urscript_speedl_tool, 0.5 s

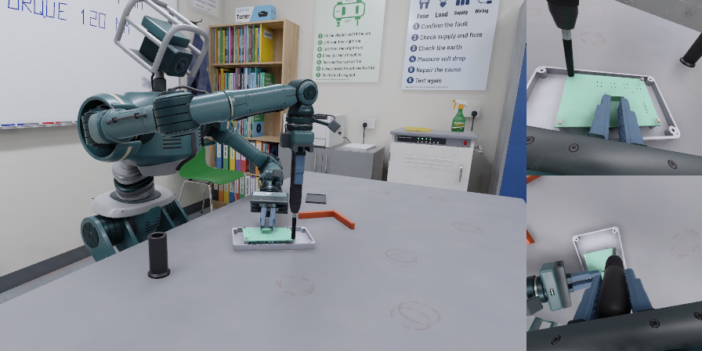R 89 192 857, -1 100 1, 12 1 -99, 31. L 19 344 918, -8 43 -90, -100 0 9, 12. Base. Camera 379, 1 22 98, 100 -2 0

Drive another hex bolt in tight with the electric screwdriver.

speedl(in_tool([-0.101, -0.002, -0.032, 0.00, 0.00, 0.00]), a=5) # right
rq_move(254) # right
speedl(in_tool([0.001, -0.001, 0.001, 0.00, 0.00, 0.00]), a=5) # left
rq_move(227) # left
set_base([0.000, 0.000, 0.000])
